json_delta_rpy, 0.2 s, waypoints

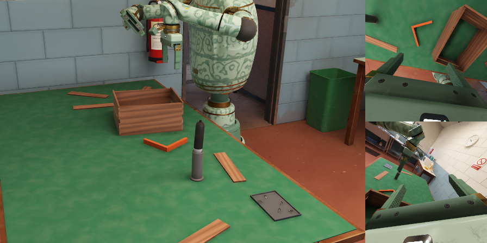R 498 55 445, 25 97 3, 63 -19 75, 110. L 451 373 337, 0 0 -100, 0 -100 0, 110. Base. Camera 1098 1874 741, -39 -84 -37, -91 42 2

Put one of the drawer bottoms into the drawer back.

{"right": {"position": {"x": 43.3, "y": -41.0, "z": -9.3}, "rotation": {"roll": 3.7, "pitch": 13.6, "yaw": -16.2}}, "left": {"position": {"x": 0.0, "y": 0.1, "z": 0.1}, "rotation": {"roll": 0.0, "pitch": -0.1, "yaw": 0.0}}}
